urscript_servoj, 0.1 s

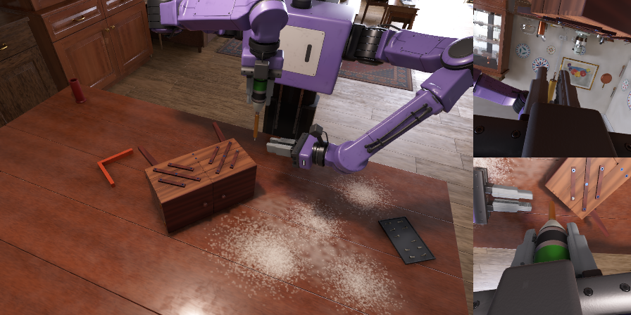R joints 107 19 98 95 -27 -128 110, 430 -1 373, 0 0 -100, 26 -97 0, 37. L joints 117 45 31 111 48 -55 60, 427 53 228, -10 -97 -21, 99 -9 -4, 14. Torso joints 761. Base. Camera 1066 182 785, -68 -25 -69, -38 93 3
servoj([1.8652, 0.3378, 1.7163, 1.6620, -0.4721, -2.2266, 1.9123]) # right
rq_move(155) # right
servoj([2.0492, 0.7787, 0.5466, 1.9359, 0.8374, -0.9642, 1.0500]) # left
rq_move(216) # left
set_torso([0.761])
set_base([0.000, 0.000, 0.0000])

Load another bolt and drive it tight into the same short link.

servoj([1.8387, 0.3604, 1.7135, 1.6567, -0.5025, -2.2258, 1.8786]) # right
rq_move(182) # right
servoj([2.2161, 0.7783, 0.3512, 1.9305, 0.7256, -0.9912, 1.2188]) # left
set_base([0.000, 0.000, -0.0001])
